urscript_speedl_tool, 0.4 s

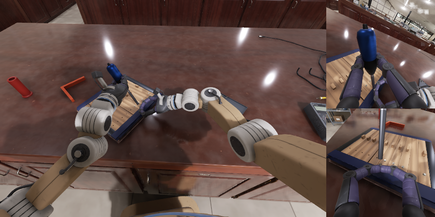R -104 503 425, -89 41 19, 21 0 98, 0, tips 0 -6 130, 0 6 130. L -142 344 439, 13 18 98, 90 -43 -4, 20, tips 0 -8 150, 0 -45 156. Base. Head -8 50. Camera 545, 0 77 64, 100 0 0

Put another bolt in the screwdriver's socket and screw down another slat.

speedl(in_tool([-0.019, 0.001, 0.009, 0.00, 0.00, 0.00]), a=5) # right
rq_move(255) # right
set_thumb([0.000, 0.000, 0.000]) # right
set_index([0.000, 0.000, 0.000]) # right
speedl(in_tool([-0.016, -0.008, 0.002, 0.00, 0.00, 0.00]), a=5) # left
rq_move(245) # left
set_thumb([0.000, 0.000, 0.000]) # left
set_index([0.000, 0.000, 0.000]) # left
set_base([0.000, 0.000, 0.000])
set_head([0.00, 0.00])
